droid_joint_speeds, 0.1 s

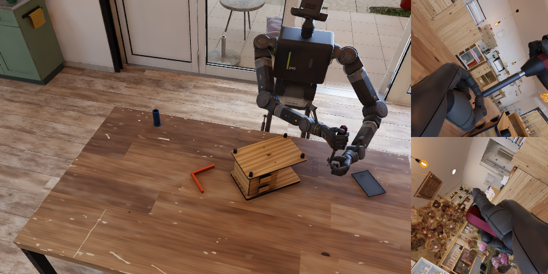R joints 58 -13 -46 56 10 2 115, 616 254 1125, 6 96 26, 99 -9 11, 0, tips 67 96 77, 21 33 81, 5 28 67, -11 26 62, -27 37 71. L joints 33 40 -43 76 17 21 128, 617 191 937, 34 -92 18, -94 -35 -1, 0, tips 18 -41 106, 19 -53 107, 7 -44 66, -10 -42 59, -22 -40 53. Torso joints 284. Base. Camera 1743 -56 2065, -70 -20 -69, -27 96 -1

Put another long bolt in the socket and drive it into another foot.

[0.00, 0.00, 0.00, 0.00, 0.00, 0.00, 0.00, 1.00, 0.000, 0.000, 0.000, 0.000, 0.000, 0.000, 0.000, 0.000, 0.000, 0.000, 0.000, 0.000, 0.000, 0.000, 0.000, 0.00, -0.01, -0.01, -0.07, -0.01, 0.06, 0.00, 1.00, 0.000, 0.000, 0.000, 0.000, 0.000, 0.000, 0.000, 0.000, 0.000, 0.000, 0.000, 0.000, 0.000, 0.000, 0.000, 0.000, 0.000, 0.000, 0.00]
